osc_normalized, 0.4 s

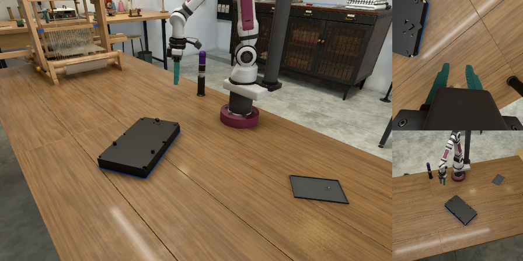R 187 -208 171, 3 -7 -100, -69 -73 3, 30. Camera 803 615 538, -57 -64 -52, -75 66 1

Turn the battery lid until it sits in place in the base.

[0.489, 0.165, -0.197, 0.039, 0.062, 0.553, 0.24]
